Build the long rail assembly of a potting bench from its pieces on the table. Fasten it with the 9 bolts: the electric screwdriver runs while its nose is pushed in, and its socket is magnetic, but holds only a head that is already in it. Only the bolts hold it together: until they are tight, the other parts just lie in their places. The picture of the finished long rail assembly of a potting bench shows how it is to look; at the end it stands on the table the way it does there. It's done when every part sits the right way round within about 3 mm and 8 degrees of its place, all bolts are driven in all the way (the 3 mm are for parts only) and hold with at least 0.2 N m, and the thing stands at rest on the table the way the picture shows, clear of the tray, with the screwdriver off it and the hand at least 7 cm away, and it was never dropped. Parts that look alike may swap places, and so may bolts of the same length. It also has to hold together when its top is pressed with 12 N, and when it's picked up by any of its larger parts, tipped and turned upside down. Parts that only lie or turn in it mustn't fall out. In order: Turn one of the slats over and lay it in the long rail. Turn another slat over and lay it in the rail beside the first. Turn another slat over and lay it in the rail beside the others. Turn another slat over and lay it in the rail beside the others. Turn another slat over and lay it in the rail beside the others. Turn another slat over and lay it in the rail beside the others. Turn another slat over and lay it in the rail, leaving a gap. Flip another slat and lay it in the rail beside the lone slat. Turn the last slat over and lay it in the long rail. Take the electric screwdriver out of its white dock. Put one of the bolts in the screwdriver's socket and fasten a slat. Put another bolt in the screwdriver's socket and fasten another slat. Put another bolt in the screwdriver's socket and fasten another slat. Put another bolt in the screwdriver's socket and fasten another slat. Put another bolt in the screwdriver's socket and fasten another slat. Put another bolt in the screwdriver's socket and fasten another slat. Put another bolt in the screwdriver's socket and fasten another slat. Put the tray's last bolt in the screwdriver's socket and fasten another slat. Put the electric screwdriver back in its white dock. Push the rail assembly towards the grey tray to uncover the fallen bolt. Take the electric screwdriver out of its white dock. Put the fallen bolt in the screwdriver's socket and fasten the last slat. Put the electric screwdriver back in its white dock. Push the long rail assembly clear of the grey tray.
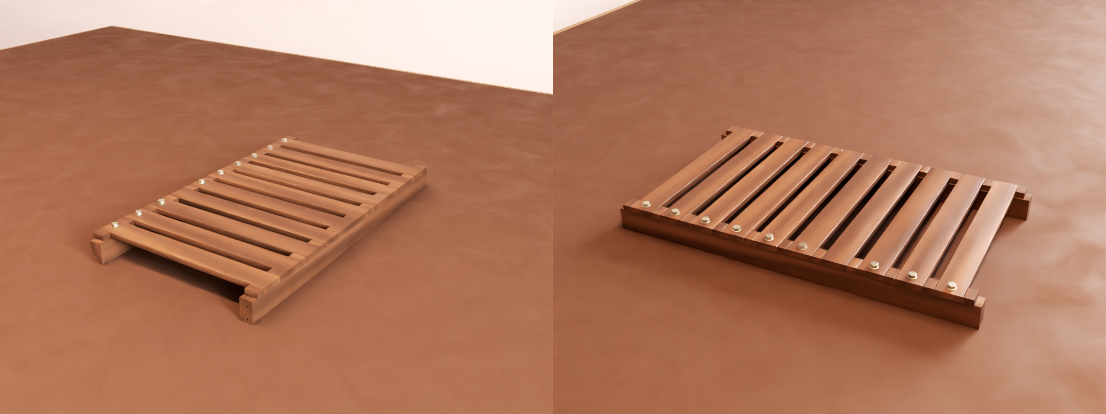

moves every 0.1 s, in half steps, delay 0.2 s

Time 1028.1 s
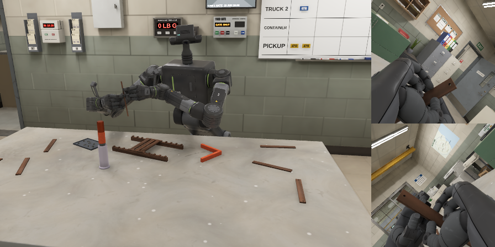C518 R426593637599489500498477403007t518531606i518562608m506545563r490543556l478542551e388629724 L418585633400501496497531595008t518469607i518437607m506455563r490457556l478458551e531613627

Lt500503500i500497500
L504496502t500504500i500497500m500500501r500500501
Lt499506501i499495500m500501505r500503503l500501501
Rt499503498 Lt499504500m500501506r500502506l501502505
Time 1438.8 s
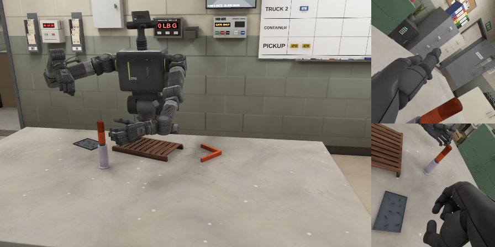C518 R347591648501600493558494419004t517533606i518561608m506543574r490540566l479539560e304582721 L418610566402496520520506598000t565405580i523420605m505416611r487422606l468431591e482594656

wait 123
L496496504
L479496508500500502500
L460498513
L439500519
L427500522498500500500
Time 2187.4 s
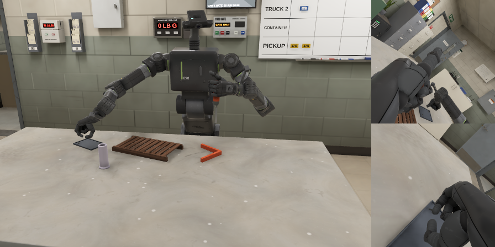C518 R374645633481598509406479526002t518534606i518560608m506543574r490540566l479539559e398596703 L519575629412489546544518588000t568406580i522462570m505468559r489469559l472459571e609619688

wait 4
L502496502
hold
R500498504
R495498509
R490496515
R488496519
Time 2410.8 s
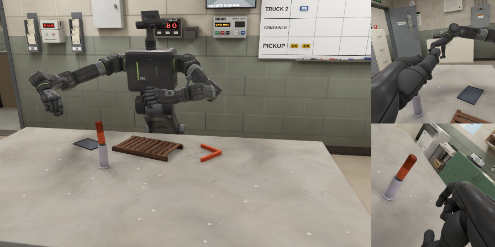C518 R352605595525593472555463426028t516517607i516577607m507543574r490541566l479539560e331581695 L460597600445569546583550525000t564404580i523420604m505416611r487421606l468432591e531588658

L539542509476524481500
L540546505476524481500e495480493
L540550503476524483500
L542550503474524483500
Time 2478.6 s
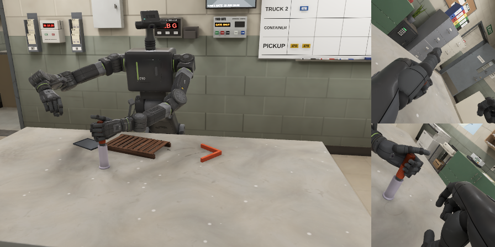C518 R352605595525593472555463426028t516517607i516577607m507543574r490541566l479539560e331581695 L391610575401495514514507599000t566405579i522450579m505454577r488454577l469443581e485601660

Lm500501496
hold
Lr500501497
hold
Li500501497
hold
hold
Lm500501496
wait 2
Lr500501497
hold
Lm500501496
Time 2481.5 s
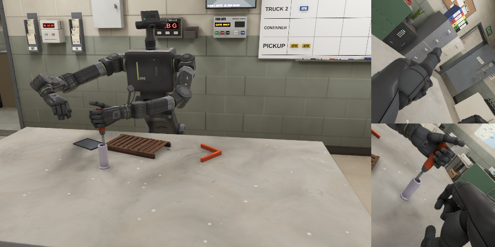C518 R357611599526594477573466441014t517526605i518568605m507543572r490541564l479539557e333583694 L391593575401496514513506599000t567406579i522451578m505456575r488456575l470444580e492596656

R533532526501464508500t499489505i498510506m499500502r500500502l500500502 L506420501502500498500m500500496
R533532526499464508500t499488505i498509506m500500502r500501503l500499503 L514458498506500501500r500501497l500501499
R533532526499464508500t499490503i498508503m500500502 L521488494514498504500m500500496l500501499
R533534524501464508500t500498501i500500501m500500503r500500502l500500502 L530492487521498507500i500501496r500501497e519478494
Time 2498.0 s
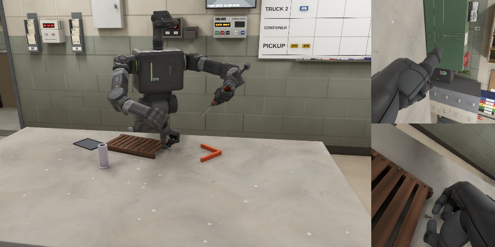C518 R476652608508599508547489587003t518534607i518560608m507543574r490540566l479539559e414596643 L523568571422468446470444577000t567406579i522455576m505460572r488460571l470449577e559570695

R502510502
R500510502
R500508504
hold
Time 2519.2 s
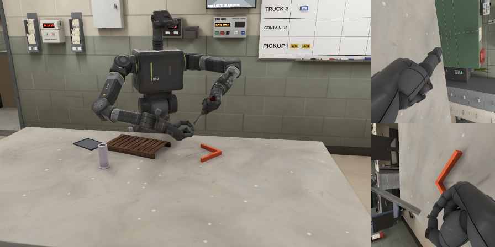C518 R504622620589494546538567436000t518539606i519551608m507545563r490543556l478542551e390612654 L510583579417483447464443574000t567406579i522456576m505461570r488462569l471452575e564565698

R506490499
R504490498
R502490498
R502494498
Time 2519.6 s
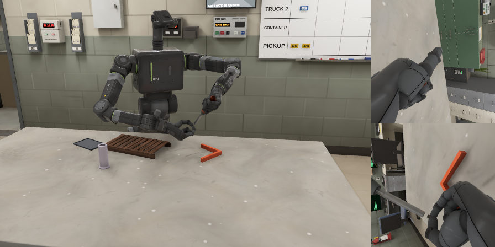C518 R505621619589489544539566436000t518539606i519551608m507545563r490543556l478542551e392614655 L510583579417483447464443574000t567406579i522456576m505461570r488462569l471452575e564565698

R502494498
R502494500
R500494500
hold
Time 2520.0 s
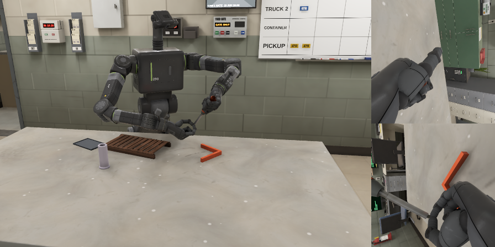C518 R506620618589489544539566436000t518539606i519551608m507545563r490543556l478542551e392613654 L510583579417483447464443574000t567406579i522456576m505461570r488462569l471452575e564565698

R500496500
hold
R500498504
R499500506
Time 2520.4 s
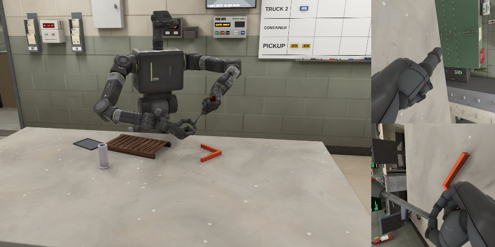C518 R506619618589489544539566436000t518539606i519551608m507545563r490543556l478542551e393613654 L510583579417483447464444574000t567406579i522456576m505461570r488462569l471452575e564565698

R497502508
R495504507
R495508509 L500494502500498498500
R495508509
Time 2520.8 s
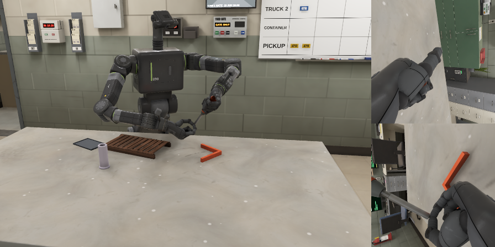C518 R506619619589489544539566436000t518539606i519551608m507545563r490543556l478542551e392613654 L510584579417483447464443574000t567406579i522456576m505461570r488462569l471452575e564565698

R495506509t499504497
R495502505t501503498
Ri501496498
R500498502
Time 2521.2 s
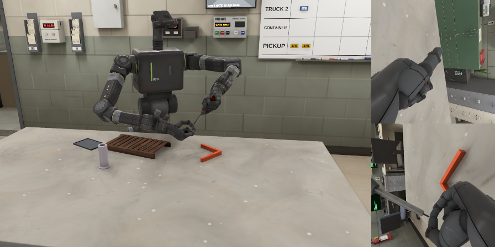C518 R505621620589489544539566436000t518540606i519550607m507545563r490543556l478542551e391614655 L510583579418483446463444574000t567406579i522456576m505461570r488462569l471452575e564564698

Rt500504498
hold
hold
hold
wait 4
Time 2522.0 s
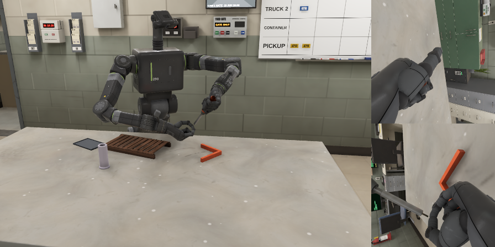C518 R505622620589489544539566436000t518540606i520550607m507545563r490543556l478542551e391614656 L510583579418483446463444574000t567406579i522456576m505461570r488462569l471452575e564564698

R500498504500498500500
hold
hold
hold
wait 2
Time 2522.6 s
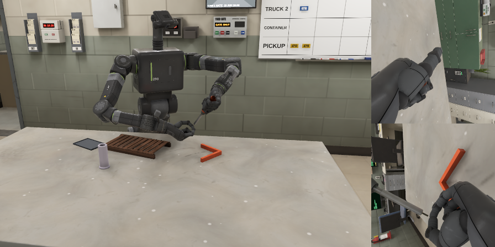C518 R505622620589489544540566436000t518540606i520550607m507545563r490543556l478542551e391614656 L510583579418483446463444574000t567406579i522456576m505461570r488462569l471452575e564564698

hold
hold
hold
hold
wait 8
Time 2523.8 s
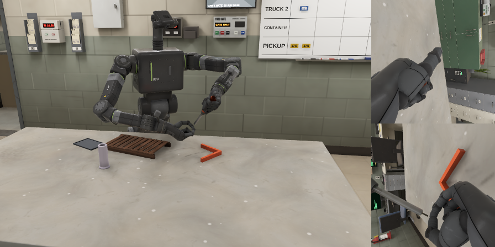C518 R505622620589489544540566436000t518540606i520550607m507545563r490543556l478542551e391614656 L510583579418483446463444574000t567406579i522456576m505461570r488462569l471452575e564564698

hold
hold
hold
hold
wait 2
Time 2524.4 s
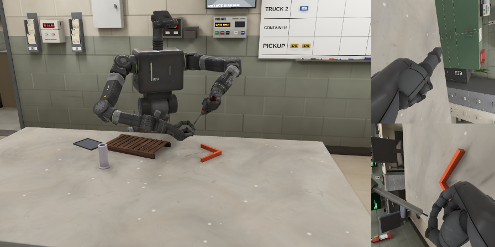C518 R505622620589489544540566436000t518540606i520550607m507545563r490543556l478542551e391614656 L510583579418483446463444574000t567406579i522456576m505461570r488462569l471452575e564564698

hold
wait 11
R492504503498500500500i500498498m500499501r500500501l500500501
R475514505496500502500t500501499i500502500m500499505r500498503l501499503
R461518506489500507500t500497500i499507501m500499506r500499505l501498507 L495496507498502500500
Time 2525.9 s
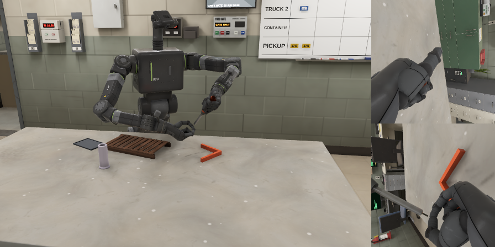C518 R505622620589489544540566436000t518540606i520550607m507545563r490543556l478542551e391614656 L510583579418483446463444574000t567406579i522456576m505461570r488462569l471452575e564564698

R459512505478500514500t500495501i499508501m500499508r500499505l500498505 L486496514496504498500
R460506501470500519500m499499507 L472498529491506495500
R462500502467500520500r500500502l500500502 L457500543485512494500r500500497
R462498502465500520500i500502500r500500502 L448504552483516494500
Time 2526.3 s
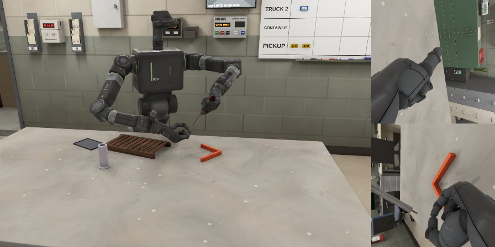C518 R498626621589497545537562431000t518538606i519556607m507544569r490542561l479540556e385614657 L509583580417483447464445575000t567406579i522456576m505461570r488462569l471452575e565564699

R463500504465500520500t500499500r500500502 L445502554481516494500
R462498502465500520500t500499500r500500502l500500501 L441500554477516491500
R461500504467500520500i499500500 L441502554477518491500
R461500504467500520500t500499500i499501500r500499501 L439502557479518491500
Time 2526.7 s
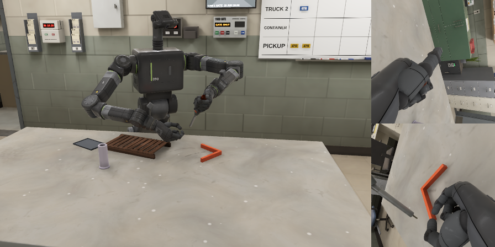C518 R490628621588521542528548417001t518535607i519559608m506543574r490541564l478540558e376607655 L498584590411481458469457585000t567406579i522456576m505461570r488463569l471452575e568569702

R463502506467500520500r500499501l501500501 L439500559479518493500
R463502506467500520500t500499500r500499501 L439498559477518493500
R465502506467500520500 L441502559479518491500
R465502506465500520500t500499500i500501500 L441498559479518491500
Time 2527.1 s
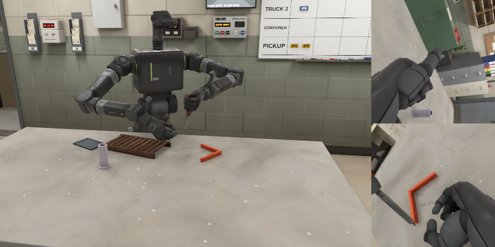C518 R482630621583543534522531408002t518534606i518560608m506543574r490541565l478539559e368601656 L486585602406480472478473594000t567406579i522456575m505461570r488463569l471452575e569580705

R463502504465500520500 L439498559479518493500
R463504504467500522500t500499500i500501500 L436502561477518493500
R463502504467500520500t500499500 L439500559477518493500
R465502506467500520500t500499500i500501500e476490513 L441500557479518491500
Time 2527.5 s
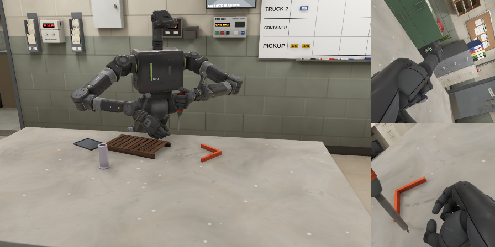C518 R474633621576562522519510402003t518533606i518561608m506543574r490540566l479539560e362598659 L473587614402483487489489599000t567406579i522456575m505462570r488463569l471452575e566593708

R465502504465500520500t500499500 L443500558479516491500
R465508504465500520500t500499500 L450512552481514494500e466554512
R465518508467500520500t500499500 L461530544484512496500
R473528509474500517500 L477540527490508497500
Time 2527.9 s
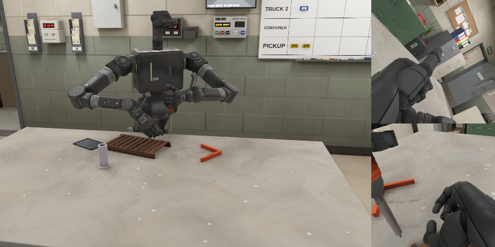C518 R466636621565576505519489402005t518532606i518562608m506543574r490540566l479539560e357597662 L461588627401487502501505600000t567406579i522456575m505462570r488463569l471452575e560605710

R487538505 L490536513
R500534502496500504500 L500522502
R502518502 L502510500
hold
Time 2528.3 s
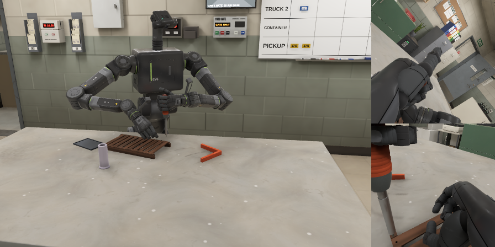C518 R459642621557582491521475406006t518532606i518562608m506543574r490540566l479539560e354599666 L455595633401490508507513599000t567406579i522456575m505462570r488463569l471452575e553617715

hold
hold
hold
hold
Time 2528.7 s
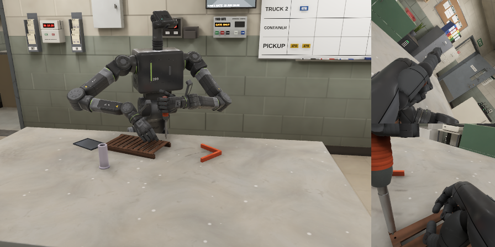C518 R459645621556582490521474406006t518532606i518562608m506543574r490540566l479539560e355601666 L455597632401490508507513599000t567406579i522456575m505462570r488463569l471452575e552619716

hold
hold
hold
hold
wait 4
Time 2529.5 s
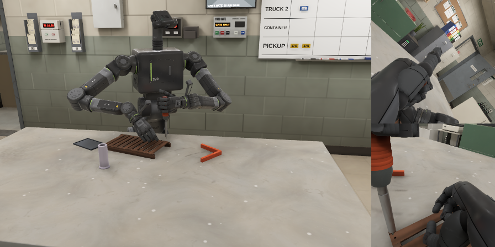C518 R459645621556582490521474406006t518532606i518562608m506543574r490540566l479539560e355601666 L455597632401490508507513599000t567406579i522456575m505462570r488463569l471452575e552618715

hold
hold
hold
hold
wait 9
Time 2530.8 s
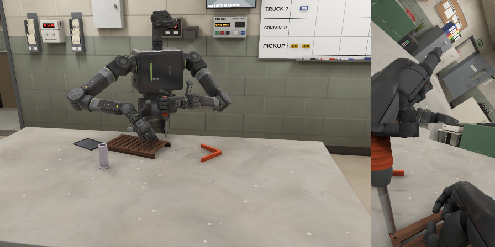C518 R459645621556582490521474406006t518532606i518562608m506543574r490540566l479539560e355601666 L455597632401490508507513599000t567406579i522456575m505462570r488463569l471452575e552618715

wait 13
Lr500500497
hold
hold
hold
hold
hold
hold
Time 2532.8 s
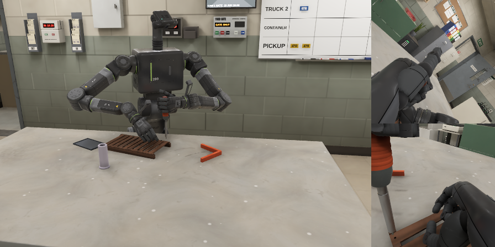C518 R459645621556582490521474406006t518532606i518562608m506543574r490540566l479539560e355601666 L455597632401490508507513599000t567406579i522456575m505462570r488463569l471452575e552618715

hold
hold
hold
hold
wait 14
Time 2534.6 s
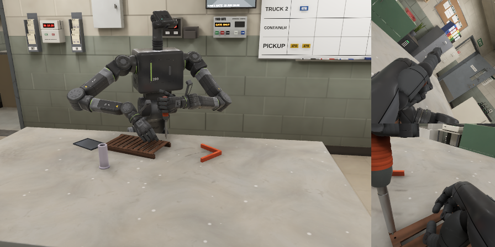C518 R459645621556582490521474406006t518532606i518562608m506543574r490540566l479539560e355601666 L455597632401490508507513599000t567406579i522456575m505462570r488463569l471452575e552618715

hold
hold
hold
hold
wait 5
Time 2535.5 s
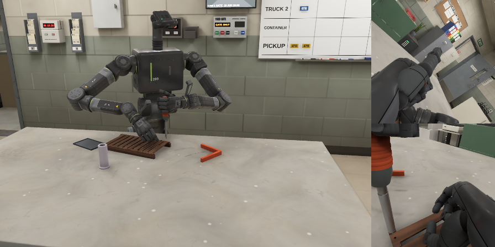C518 R459645621556582490521474406006t518532606i518562608m506543574r490540566l479539560e355601666 L455597632401490508507513599000t567406579i522456575m505462570r488463569l471452575e552618715

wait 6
L500500502
L500506500
L502510500
L502512500
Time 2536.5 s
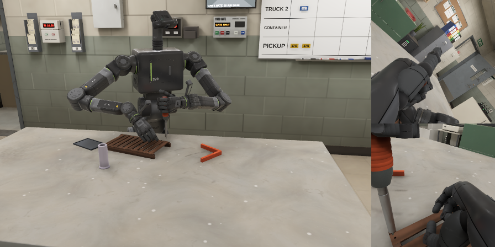C518 R459645621556582490521474406006t518532606i518562608m506543574r490540566l479539560e355601666 L455597632401490508507513599000t567406579i522456575m505462570r488463569l471452575e551619716

L502510502
L502508502
L502506502
hold
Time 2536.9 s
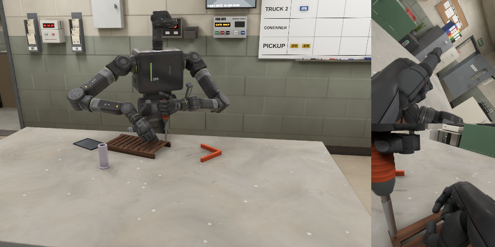C518 R459645621556582490521474406006t518532606i518562608m506543574r490540566l479539560e355601666 L455600632401490508507513599000t567406579i522456575m505462570r488463569l471452575e549621717

L502502502
hold
L504500502
hold
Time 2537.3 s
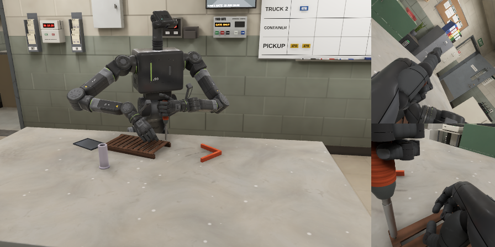C518 R459645621556582490521474406006t518532606i518562608m506543574r490540566l479539560e355601666 L455601632401490508507513599000t567406579i522456575m505462570r488463569l471452575e549622717

L502500504
L499500506
hold
L498498504l500501499
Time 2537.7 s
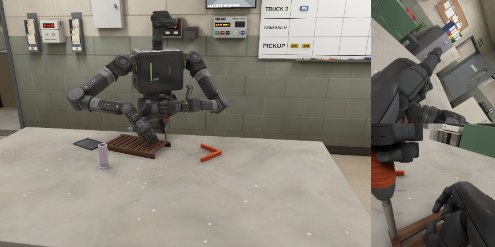C518 R459645621556582490521474406006t518532606i518562608m506543574r490540566l479539560e355601666 L455602632401490508507513599000t567406579i522456575m505462570r488463569l471452575e548623718

L498498502
L498498500r500500497
L500498498m500499496
L502500498
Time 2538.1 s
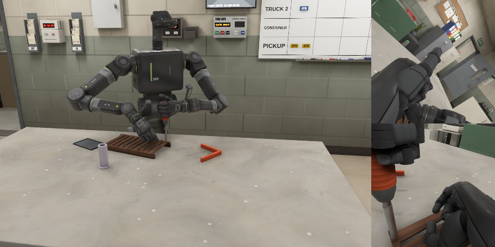C518 R459645621556582490521474406006t518532606i518562608m506543574r490540566l479539560e355601666 L455602632401490508507513599000t567406579i522456575m505462570r488463569l471452575e548623718

L504500500r500500497
L504500504m500499495
hold
hold
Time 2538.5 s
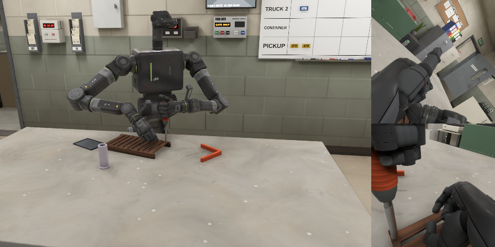C518 R459645621556582490521474406006t518532606i518562608m506543574r490540566l479539560e355601666 L455603632401490508507513599000t567406579i522456575m505462570r489463569l471452575e547623718

L502500504
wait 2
L502500502500500498500
hold
Le427554526
hold
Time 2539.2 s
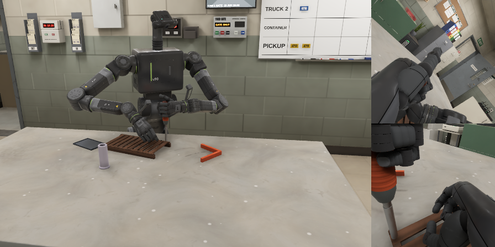C518 R459645621556582490521474406006t518532606i518562608m506543574r490540566l479539560e355601666 L455603632401490508507513599000t567406579i522456575m505462569r489463568l471452575e547623718

Lr500500496
hold
hold
Li500500497m500499498r500499498l500501498
